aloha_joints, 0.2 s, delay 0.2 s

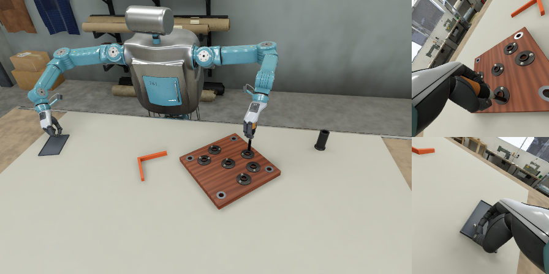R joints 49 87 -48 93 117 -43 -20, 507 -443 778, -7 30 -95, 97 26 1, 0, tips 19 40 106, 19 55 108, 6 44 64. L joints 45 98 -30 101 101 -51 -16, 504 499 889, 3 8 -100, -94 34 0, 21, tips 15 -23 124, 23 -61 126, 6 -57 125. Torso joints 159. Base. Camera 1351 481 1550, -76 -16 -63, -18 98 -3
[0.792, 1.707, -0.526, 1.771, 1.758, -0.896, -0.271, 0.22, 0.015, -0.023, 0.124, 0.023, -0.061, 0.126, 0.006, -0.057, 0.125, 0.850, 1.512, -0.842, 1.624, 2.033, -0.748, -0.352, 0.00, 0.019, 0.040, 0.106, 0.019, 0.055, 0.108, 0.006, 0.044, 0.064, 0.159, 0.000, 0.000, 0.000]

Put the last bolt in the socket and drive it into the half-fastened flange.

[0.790, 1.706, -0.530, 1.772, 1.758, -0.895, -0.272, 0.07, 0.015, -0.033, 0.122, 0.022, -0.056, 0.124, 0.006, -0.053, 0.123, 0.854, 1.514, -0.838, 1.630, 2.030, -0.755, -0.340, 0.01, 0.019, 0.044, 0.104, 0.019, 0.052, 0.106, 0.006, 0.044, 0.065, 0.159, 0.000, 0.000, 0.000]
